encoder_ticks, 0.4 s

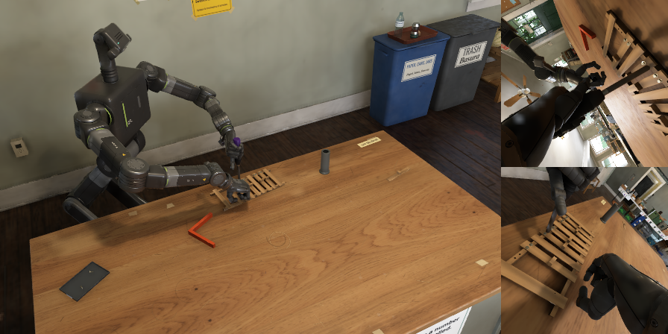R joints 81 35 -101 78 87 -34 -6, 568 -115 801, 0 0 -100, 65 76 0, 3, tips 18 34 107, 18 60 108, 6 44 74, -10 40 66, -21 39 60. L joints 48 37 -61 104 -143 23 116, 568 31 922, 95 -17 -27, 19 98 7, 0, tips 64 -97 79, 21 -29 72, 5 -27 62, -11 -25 57, -29 -45 74. Torso joints 279. Base. Camera 1073 -1413 2001, -26 76 -59, 96 29 -5
2970,2443,901,2940,3042,1658,1979,3,18,34,107,18,60,108,6,44,74,-10,40,66,-21,39,60,2595,2466,1357,3233,419,2309,3370,0,64,-97,79,21,-29,72,5,-27,62,-11,-25,57,-29,-45,74,279,0,0,2048

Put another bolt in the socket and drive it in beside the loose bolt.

2970,2442,902,2938,3045,1657,1976,3,18,34,107,18,60,108,6,44,73,-10,41,66,-21,39,59,2583,2462,1354,3216,411,2290,3361,0,64,-96,80,22,-29,69,5,-28,61,-11,-26,54,-29,-45,74,279,0,0,2048
